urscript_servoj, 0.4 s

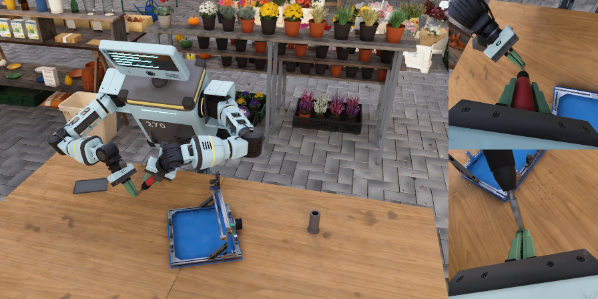R joints 88 36 -71 120 -118 62 8, 453 -13 67, 20 59 -78, 94 -33 -1, 3. L joints 120 42 -85 97 124 -72 67, 490 93 188, -23 -60 -77, -34 79 -52, 31. Torso joints 357. Base. Camera 1747 778 1190, -81 -25 -53, -28 96 -2
servoj([1.5298, 0.6339, -1.2375, 2.1013, -2.0634, 1.0876, 0.1346]) # right
rq_move(249) # right
servoj([2.0876, 0.7360, -1.4889, 1.7004, 2.1675, -1.2606, 1.1645]) # left
rq_move(183) # left
set_torso([0.357])
set_base([0.000, 0.000, 0.0000])

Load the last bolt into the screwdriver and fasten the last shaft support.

servoj([1.5358, 0.6348, -1.2331, 2.1071, -2.0585, 1.0901, 0.1367]) # right
rq_move(255) # right
servoj([2.1151, 0.7389, -1.5186, 1.7058, 2.1834, -1.2466, 1.2316]) # left
rq_move(255) # left
set_torso([0.354])
